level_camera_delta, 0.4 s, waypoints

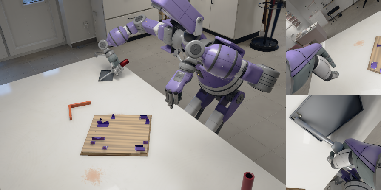R -203 922 1691, 41 23 -89, 32 87 37, 0, tips 35 64 102, 20 40 64, 5 40 64, -10 38 58. L 85 664 947, 0 100 0, 68 0 73, 5, tips 15 -32 124, 15 -62 125, 7 -44 74, -10 -41 66. Base. Camera 983, -3 55 84, 100 6 0

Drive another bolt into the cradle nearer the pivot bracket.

R505517510535480511500t500500500i501507495m501508496r500502498 L500500500t500501500m500500500r500500500 B500500500
